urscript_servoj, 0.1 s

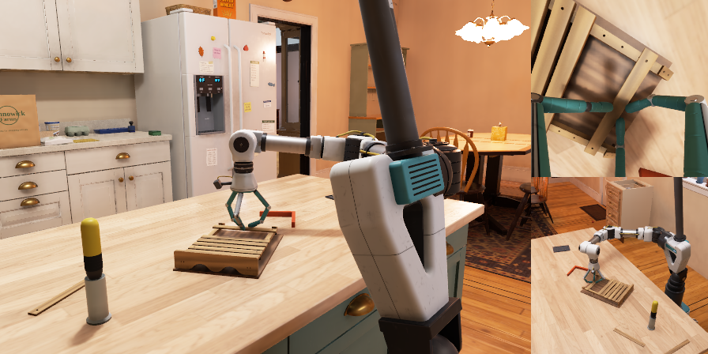R joints 102 40 -82 80 -94 95 -81, 668 -179 10, 0 0 -100, 51 -86 0, 22, tips 0 -18 167, 14 10 166, -13 10 167. Torso joints 161. Base. Camera -248 645 446, 69 -69 -20, -71 -71 -1
servoj([1.7871, 0.7029, -1.4371, 1.3990, -1.6352, 1.6656, -1.4171])
rq_move(223)
set_thumb([0.000, -0.018, 0.167])
set_index([0.014, 0.010, 0.166])
set_middle([-0.013, 0.010, 0.167])
set_torso([0.161])
set_base([0.000, 0.000, 0.0000])

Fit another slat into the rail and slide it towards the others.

servoj([1.7870, 0.7028, -1.4376, 1.3997, -1.6360, 1.6652, -1.4162])
rq_move(245)
set_thumb([0.000, -0.015, 0.165])
set_index([0.014, 0.007, 0.165])
set_middle([-0.013, 0.006, 0.166])
